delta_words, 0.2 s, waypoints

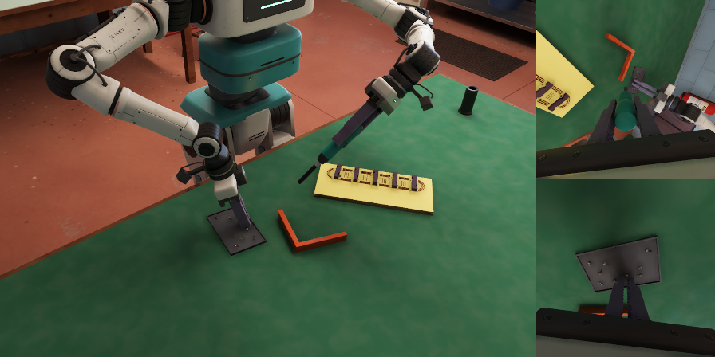R -47 836 862, 28 96 4, -13 -1 99, 8. L 185 656 953, -66 71 -24, -41 -61 -67, 35. Base. Camera 854, 1 63 78, 100 -1 0

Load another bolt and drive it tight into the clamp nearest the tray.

R down 3 tipaway 0 open 1 L up 1 away 1 tipaway 0 close 10 B500500500
